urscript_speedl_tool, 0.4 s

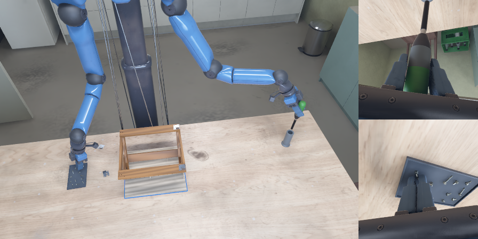R -573 1269 821, -20 97 -16, 64 0 -77, 6. L 578 1017 963, 59 77 -25, 39 0 92, 39. Base. Camera 2051, -2 74 67, 100 3 0

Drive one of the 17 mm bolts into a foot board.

speedl(in_tool([0.003, -0.001, 0.012, 0.00, 0.00, 0.00]), a=5) # right
rq_move(254) # right
speedl(in_tool([0.000, 0.000, 0.000, 0.00, 0.00, 0.00]), a=5) # left
rq_move(178) # left
set_base([0.000, 0.000, 0.000])
